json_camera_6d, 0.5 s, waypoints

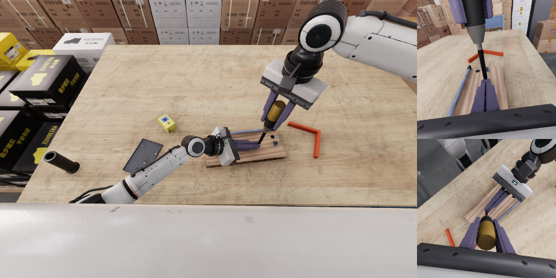R 190 -54 497, 0 52 86, -71 -60 36, 34. L 178 25 624, 87 2 49, 26 83 -50, 1. Base. Camera 594, 0 -52 -86
{"right": {"position": [0.190, -0.054, 0.497], "rotation": [-0.703, 0.607, -0.371, -0.711, -0.603, 0.361], "gripper": 0.034}, "left": {"position": [0.178, 0.025, 0.624], "rotation": [0.412, -0.564, -0.715, 0.265, 0.825, -0.499], "gripper": 0.001}, "base": [0.000, 0.000, 0.000]}

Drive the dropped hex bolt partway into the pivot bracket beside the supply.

{"right": {"position": [0.191, -0.055, 0.497], "rotation": [-0.546, 0.716, -0.435, -0.838, -0.464, 0.287], "gripper": 0.024}, "left": {"position": [0.178, 0.026, 0.624], "rotation": [0.415, -0.565, -0.713, 0.266, 0.825, -0.499], "gripper": 0.003}, "base": [0.000, 0.000, 0.000]}
